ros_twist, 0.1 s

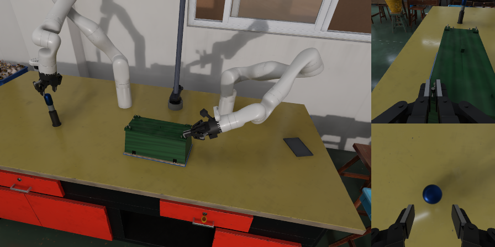R 376 -594 231, -17 -39 -91, -92 40 0, 54. L 490 164 172, 13 -91 -40, -99 -15 0, 6. Camera 1310 262 809, -81 -11 -58, -17 98 5

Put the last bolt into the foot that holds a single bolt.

right_twist: {linear: {x: 0.000, y: 0.000, z: 0.000}, angular: {x: 0.00, y: 0.00, z: 0.00}}
right_gripper: {position: 0.054}
left_twist: {linear: {x: 0.000, y: -0.012, z: -0.007}, angular: {x: 0.00, y: 0.00, z: 0.00}}
left_gripper: {position: 0.000}
